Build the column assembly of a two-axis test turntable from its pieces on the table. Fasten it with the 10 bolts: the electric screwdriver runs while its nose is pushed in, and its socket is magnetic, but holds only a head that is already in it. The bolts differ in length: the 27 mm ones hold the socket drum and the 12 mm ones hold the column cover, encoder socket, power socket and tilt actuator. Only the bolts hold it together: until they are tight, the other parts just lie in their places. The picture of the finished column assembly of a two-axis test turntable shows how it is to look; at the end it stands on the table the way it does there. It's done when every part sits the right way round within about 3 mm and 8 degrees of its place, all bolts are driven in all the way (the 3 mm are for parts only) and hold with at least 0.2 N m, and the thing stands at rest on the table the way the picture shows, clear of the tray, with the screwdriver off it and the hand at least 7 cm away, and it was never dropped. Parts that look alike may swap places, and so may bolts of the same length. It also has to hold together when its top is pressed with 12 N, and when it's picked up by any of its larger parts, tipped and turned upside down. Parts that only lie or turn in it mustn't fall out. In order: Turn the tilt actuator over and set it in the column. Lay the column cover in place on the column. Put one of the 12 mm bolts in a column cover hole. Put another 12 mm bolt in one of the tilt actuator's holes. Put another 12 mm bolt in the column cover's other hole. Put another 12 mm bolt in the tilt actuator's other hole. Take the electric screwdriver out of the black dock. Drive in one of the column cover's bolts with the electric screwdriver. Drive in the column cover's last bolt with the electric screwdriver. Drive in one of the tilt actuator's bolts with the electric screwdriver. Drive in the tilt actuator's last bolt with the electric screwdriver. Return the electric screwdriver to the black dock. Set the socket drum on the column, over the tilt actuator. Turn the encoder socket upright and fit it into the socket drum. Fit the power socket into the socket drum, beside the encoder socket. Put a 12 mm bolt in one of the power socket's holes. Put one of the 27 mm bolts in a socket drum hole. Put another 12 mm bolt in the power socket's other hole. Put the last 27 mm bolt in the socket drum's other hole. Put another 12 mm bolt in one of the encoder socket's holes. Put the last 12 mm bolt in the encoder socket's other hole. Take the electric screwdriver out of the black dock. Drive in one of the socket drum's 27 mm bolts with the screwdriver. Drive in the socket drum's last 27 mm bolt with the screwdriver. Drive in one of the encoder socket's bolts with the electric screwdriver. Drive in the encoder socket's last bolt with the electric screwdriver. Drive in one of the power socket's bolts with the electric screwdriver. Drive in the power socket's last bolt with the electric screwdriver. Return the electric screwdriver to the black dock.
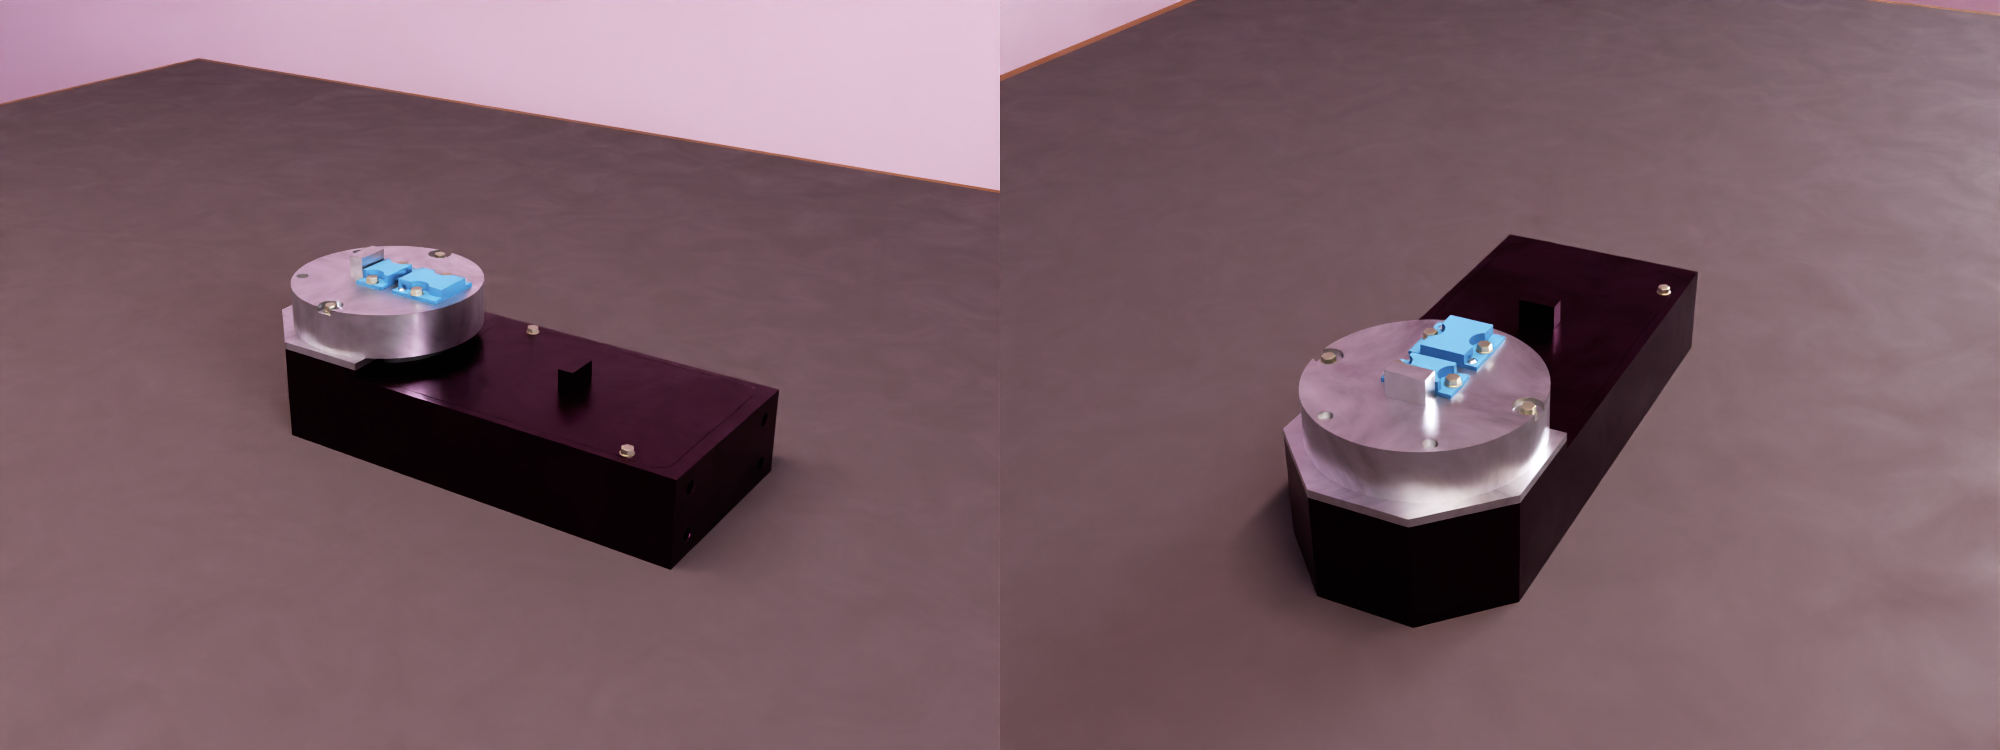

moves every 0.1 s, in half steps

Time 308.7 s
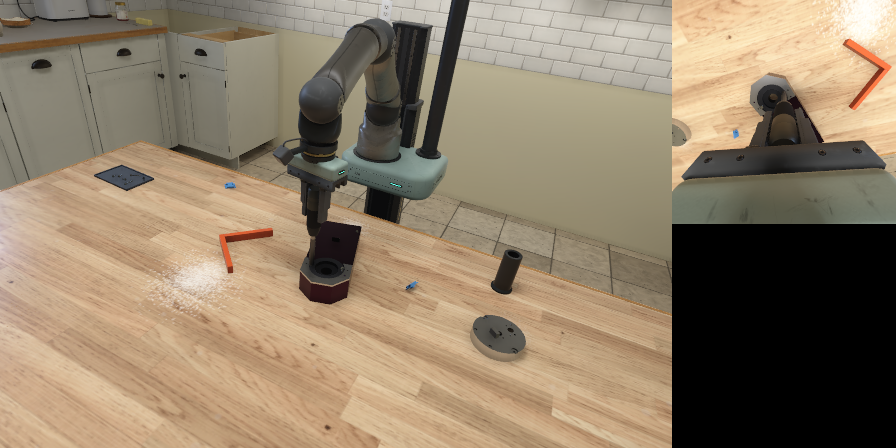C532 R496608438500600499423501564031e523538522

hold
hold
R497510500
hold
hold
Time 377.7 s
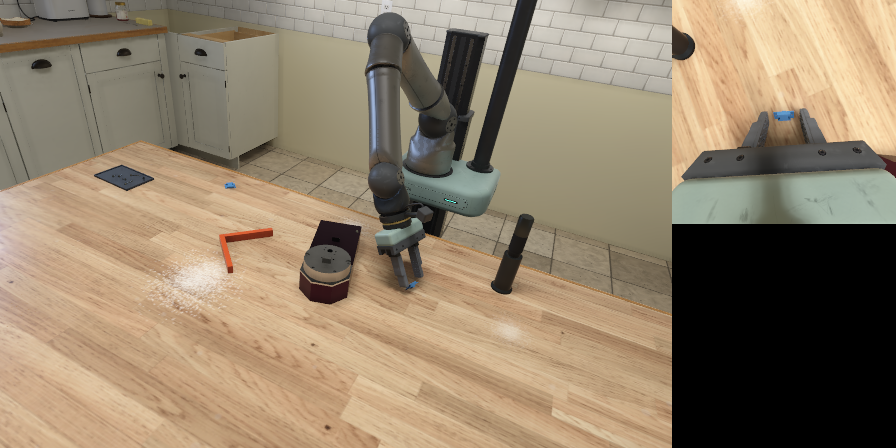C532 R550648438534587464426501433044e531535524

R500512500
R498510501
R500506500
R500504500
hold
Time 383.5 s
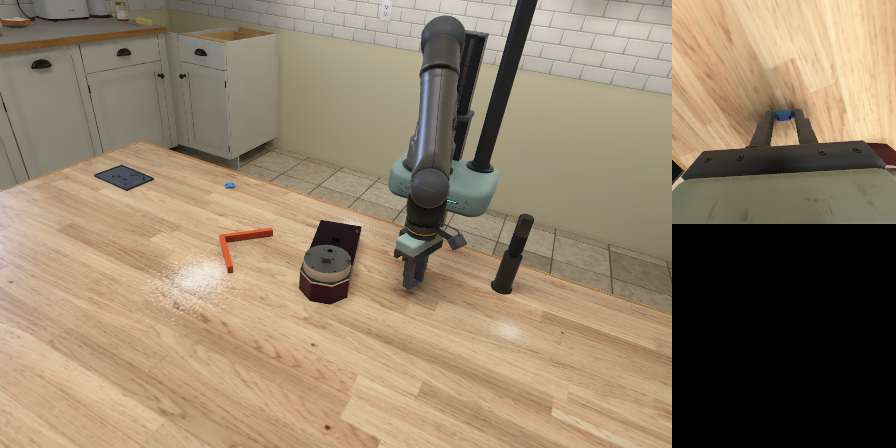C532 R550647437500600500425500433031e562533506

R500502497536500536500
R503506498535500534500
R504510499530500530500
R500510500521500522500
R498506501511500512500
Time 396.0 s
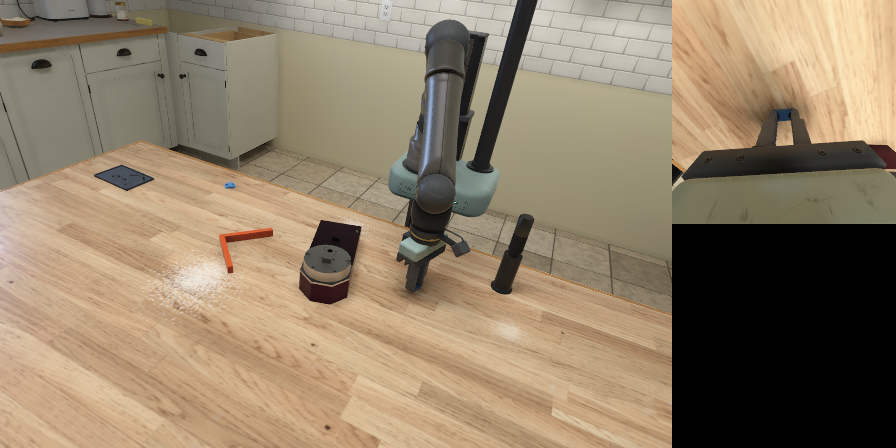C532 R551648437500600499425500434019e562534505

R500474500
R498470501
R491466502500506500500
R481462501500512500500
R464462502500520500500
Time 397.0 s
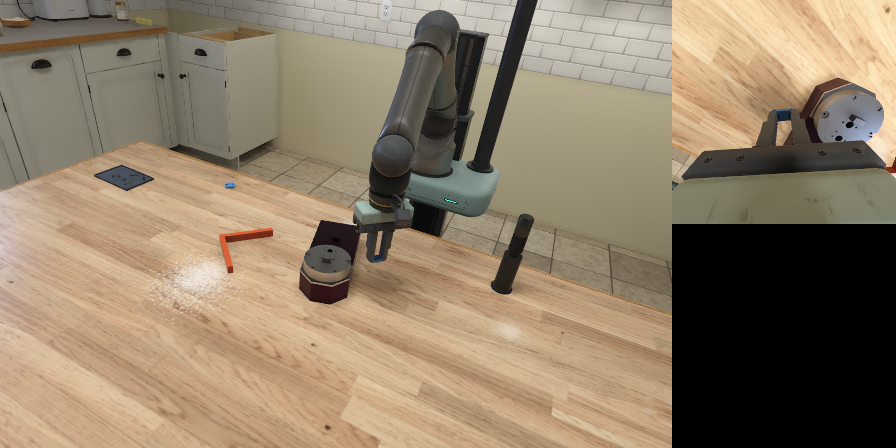C532 R526630438500600499403500476019e556530511

R408474500500550500500
R413476499501548502500
R423480497501542502500
R436486497500534500500
R454492499500524500500
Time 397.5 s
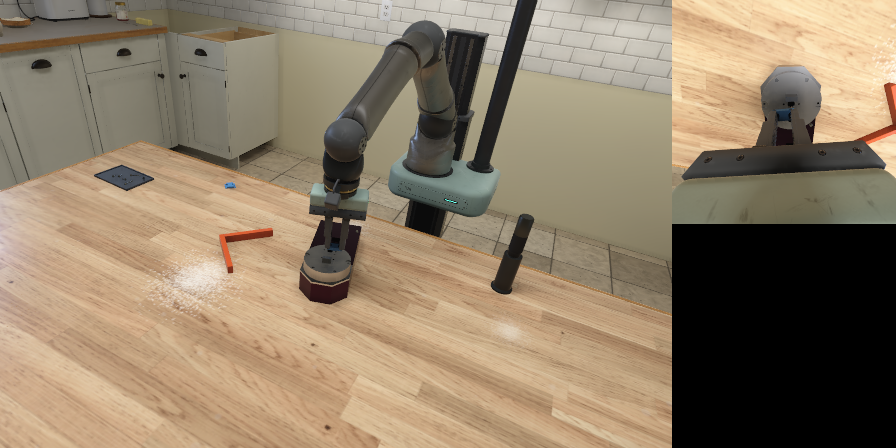C532 R505624438500600499401500516019e549536509

R476502498500514500500
R490506497
R497508500500502500500
R500508500
R500506500
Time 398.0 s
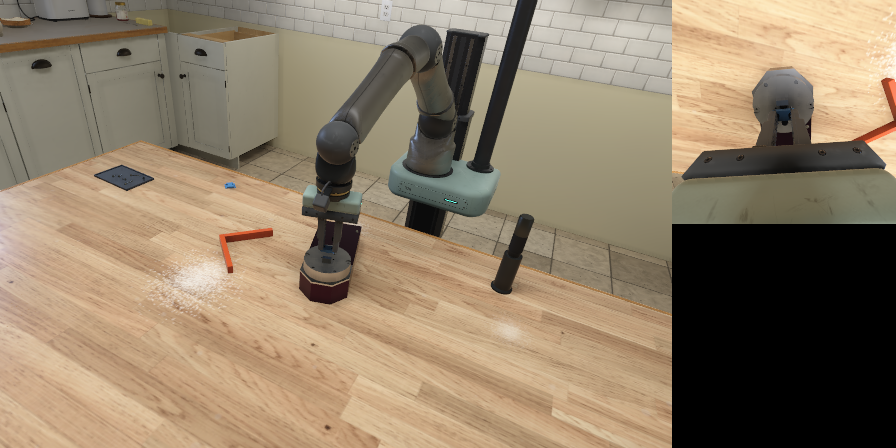C532 R503626437500600500402500521019e548538508

R501504502
hold
R500500500
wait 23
R500502500
R500506500
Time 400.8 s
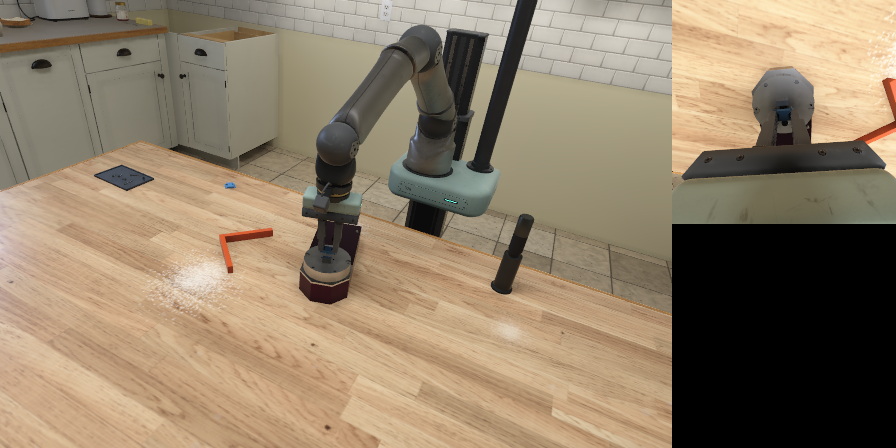C532 R503627437500600500402500520019e548538508

R500510500
R502510499
R502510499
R502510499
R500508500
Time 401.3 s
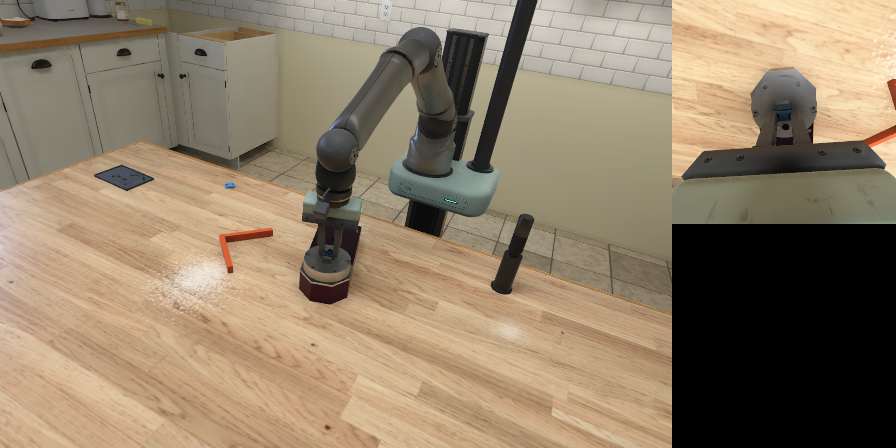C532 R504630437500600500402500520019e547539507

R500506500
R500506500502500496500
R499504498504500492500
R499502498501500502500
R502502499498500514500
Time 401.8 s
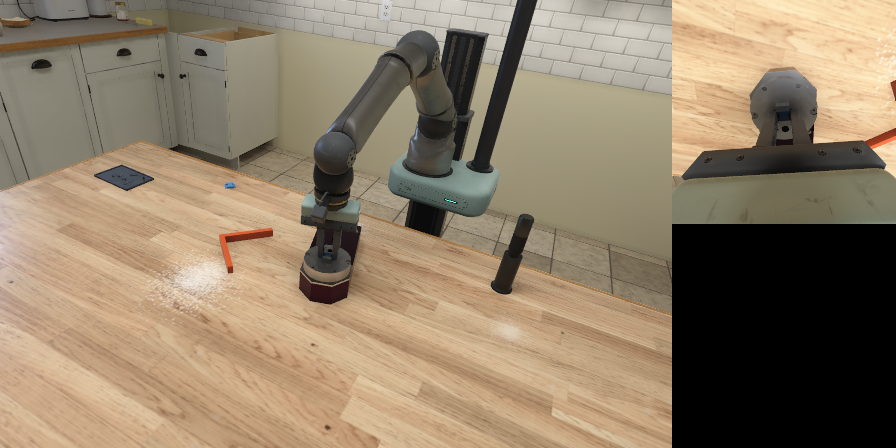C532 R504631437500600501402500520019e546541506

R503502500497500512500
R500502500495500496500
R498502501494500485500
R498500501499500488500
R500498497507500502500
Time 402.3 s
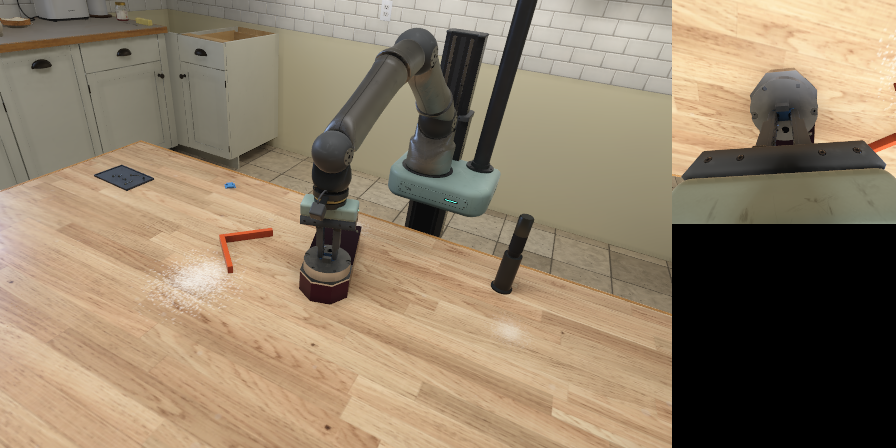C532 R503631437503600498402503521019e545540507

R503498498510500510500
R501500502498500507500
R500500503484500499500
R500500503495500496500
R500500500511500495500
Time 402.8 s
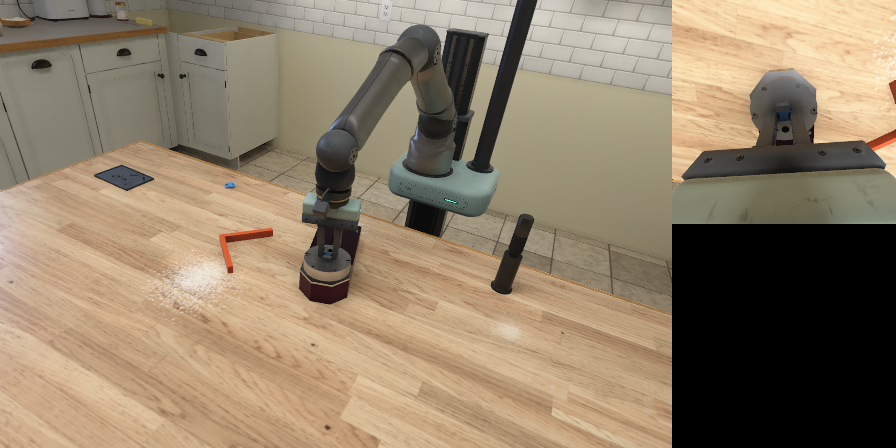C532 R504631437500600496402501521019e547538508

R499502498512500496500
R500500500503500500500
R500500500496500505500
R500502500497500502500
hold
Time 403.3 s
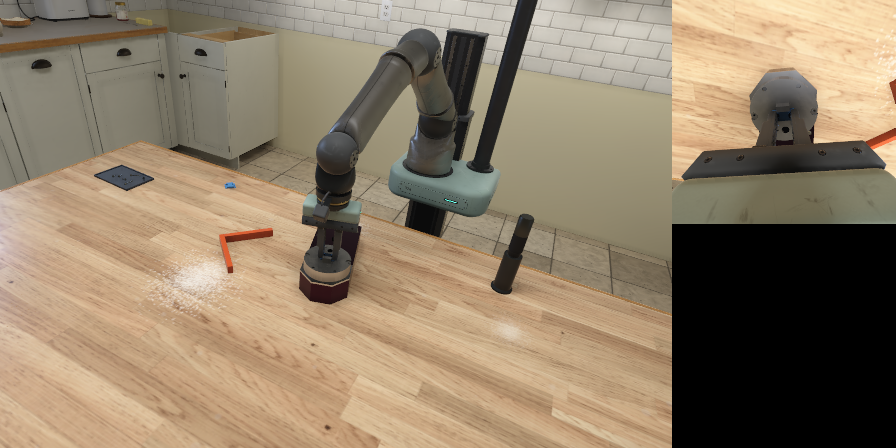C532 R504631437500600500402500521019e547540507

hold
hold
hold
hold
R500500500500500500518
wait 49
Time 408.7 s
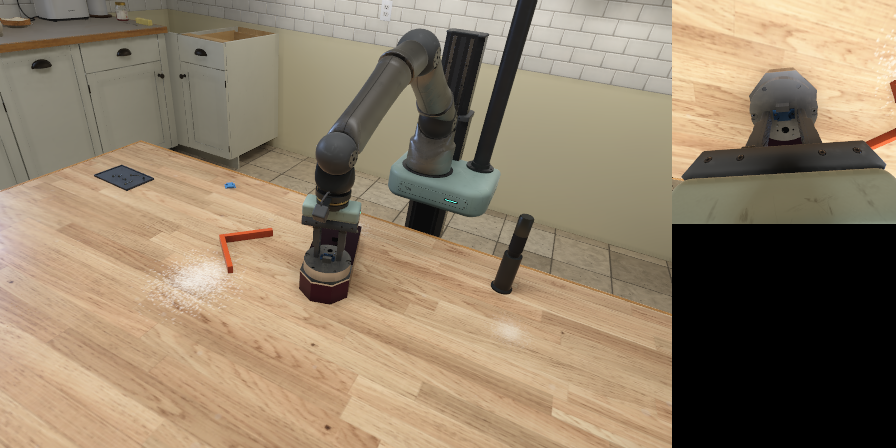C532 R504631437500600500402500521037e547540507

R501496502
R501490502
R500482500
R498476501
R497472502
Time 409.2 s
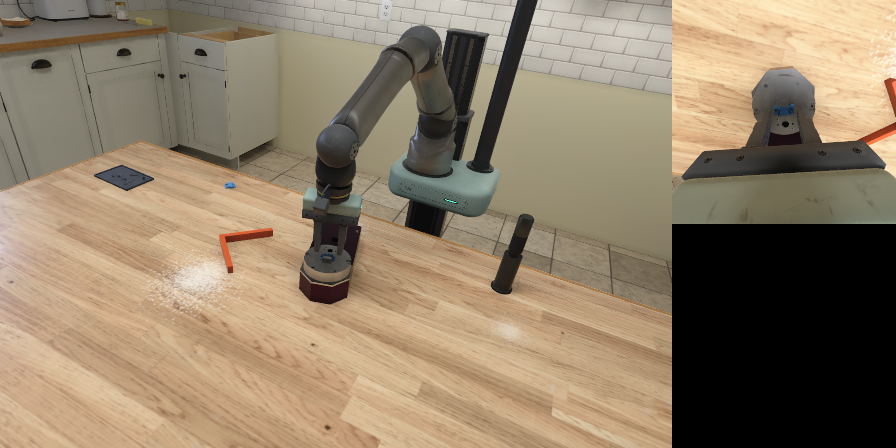C532 R503627438500600500402500521037e547538508

R492474506500500500507
R485480521
R474488539500502500500
R461496556
R451502568500504500500
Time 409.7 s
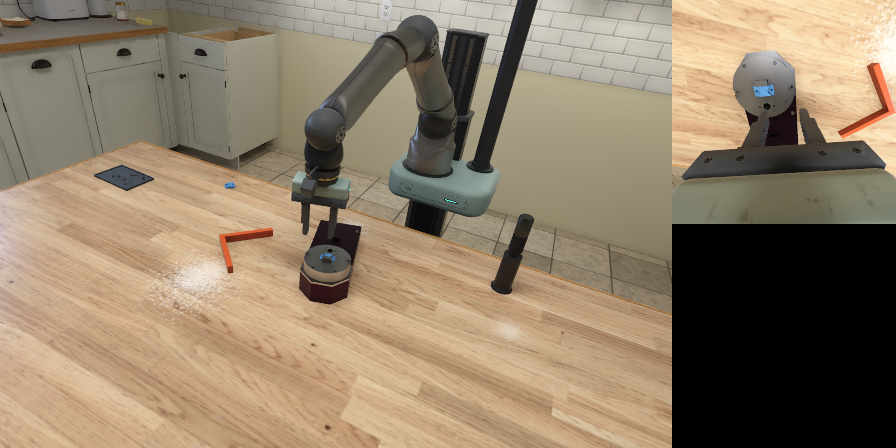C532 R498623446500600500402500521044e546534513

R446506575
R446508575500504500500
R448508575
R449506579500502500500
R446504579500504500500
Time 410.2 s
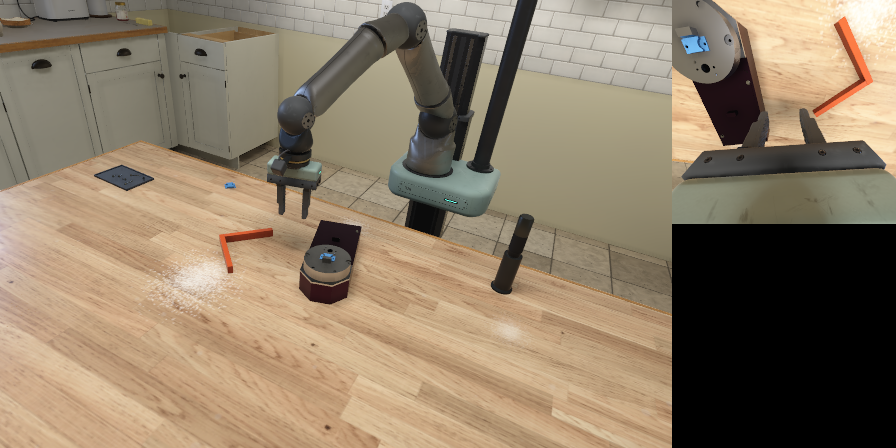C532 R481625469500600499403500525044e540529523

R445504580
R442508580501504502500
R440510581
R441512578500502500500
R442512577500504500500
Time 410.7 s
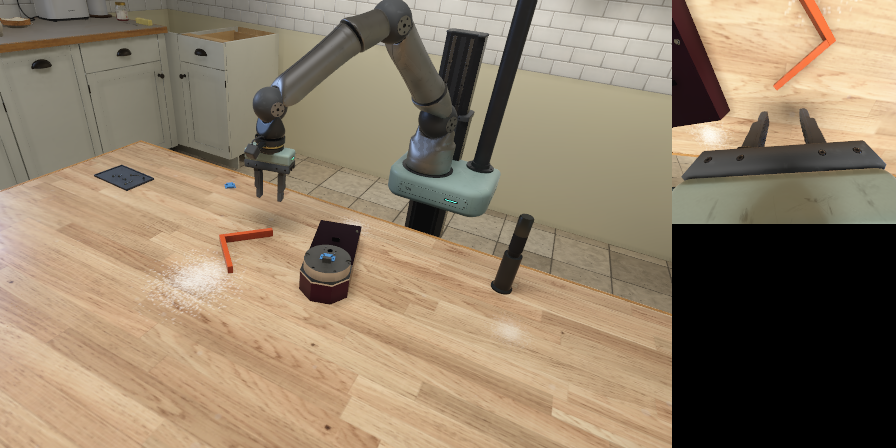C532 R465628492499600499404500528044e533528532

R444510576500504500500
R444508576500504500500
R445508577500504500500
R445510577500504500500
R446510579
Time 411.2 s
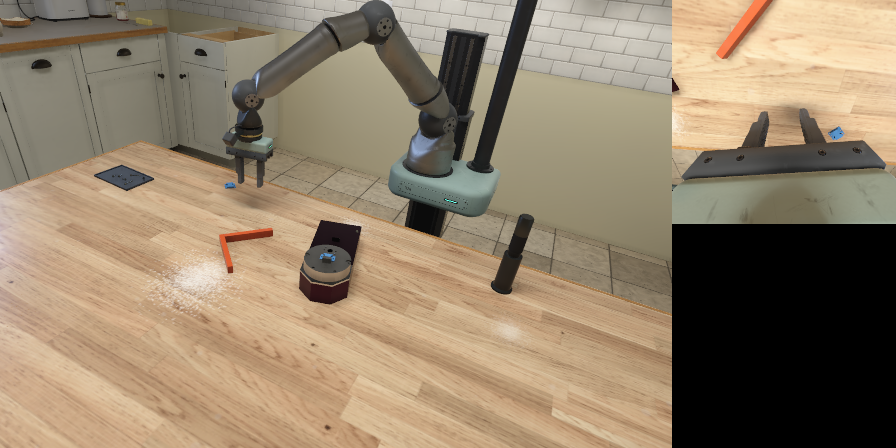C532 R450630514500600499405500532044e524530541

R445508580500502500500
R445508580500504500500
R446510579
R450516577501504502500
R455518570
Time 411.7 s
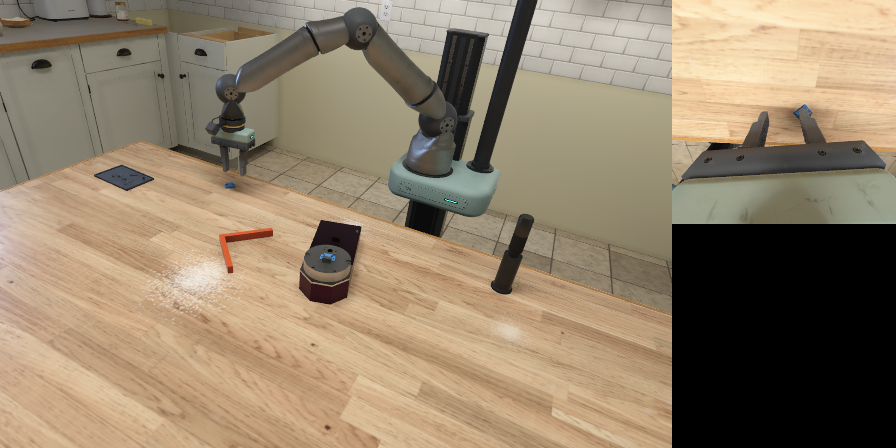C532 R435633536499600500406499535044e515536550

R464520556500502500500
R475518541
R487516519
R495512506
hold
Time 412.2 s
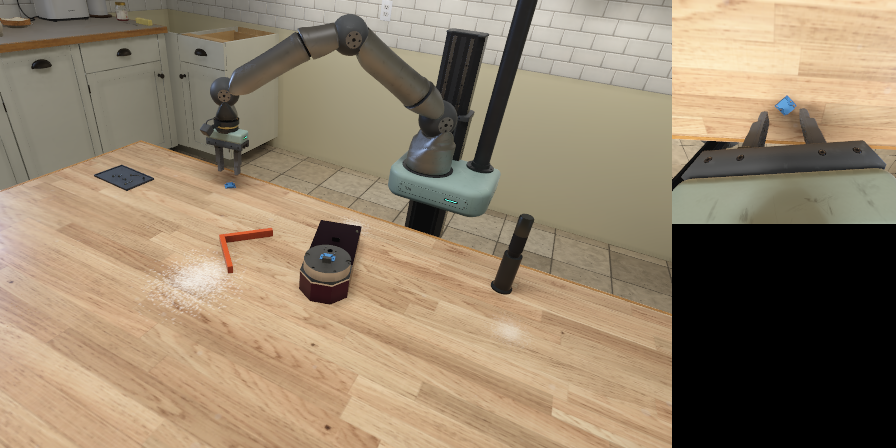C532 R430638543499600499406500535044e510540554

hold
hold
R500500500
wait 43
R498502501500492500500
R498506501500480500500
R500514503500466500500
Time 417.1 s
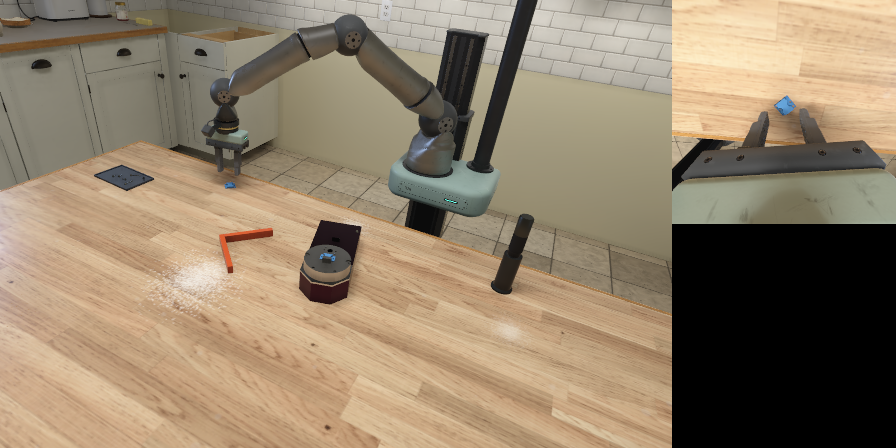C532 R430638543499600500404499528044e509541554

R500520503500452500483
R499526506500442500500
R499526506498442501500
R499524506498454501500
R500522503500470500500
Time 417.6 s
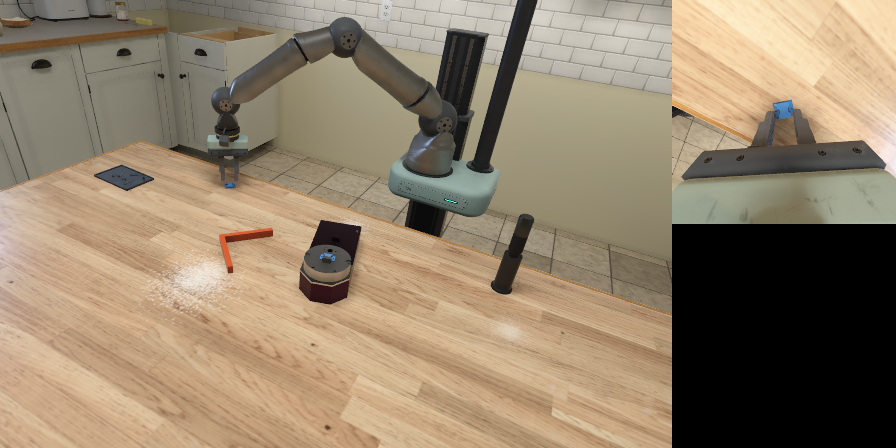C532 R429645544499600499402499479027e507543559

R499516498500486500500
R499510498500494500500
hold
R500502500
hold
hold
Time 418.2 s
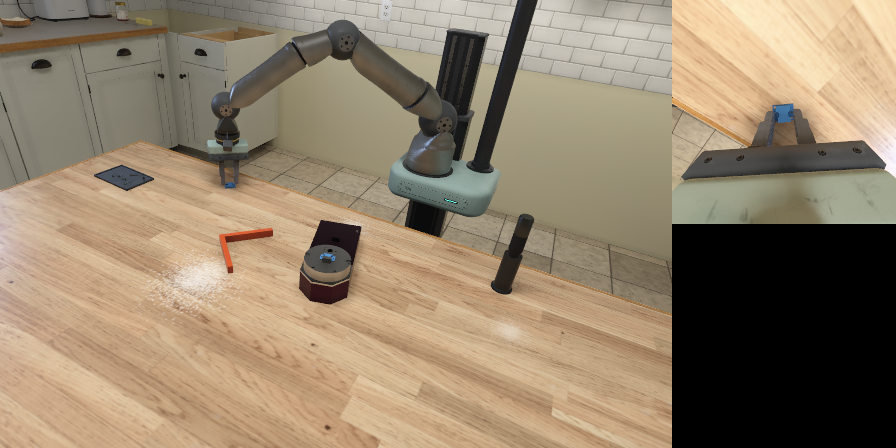C532 R428647544499600499404499472027e506545559

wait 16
R500502500
R500504500
R500506500
R500508500
R500508500
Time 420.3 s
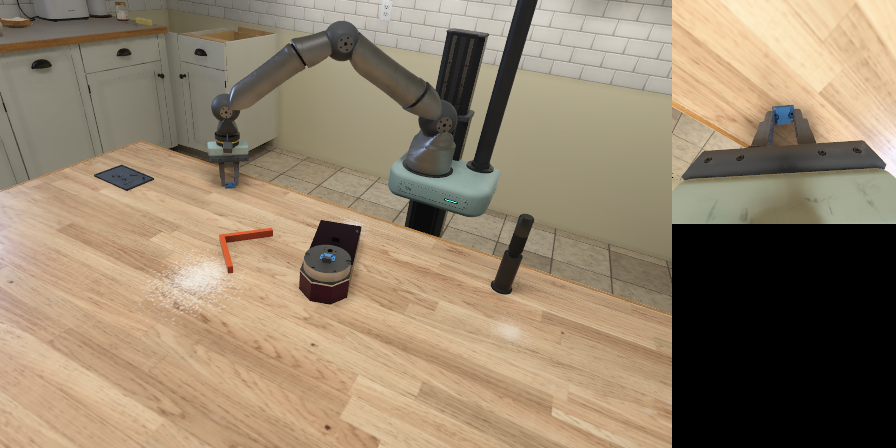C532 R428649544500600499404499472027e505545559

R499506498
R499504498
hold
R500500500
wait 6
R500500500500500500483
hold
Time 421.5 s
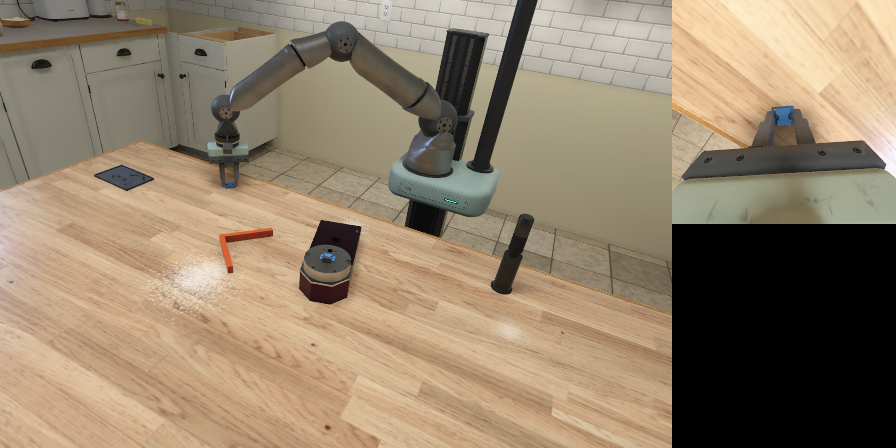C532 R428649544499600499404499472020e505546559

hold
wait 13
R498498501
R497492500
R499484498
R500478497
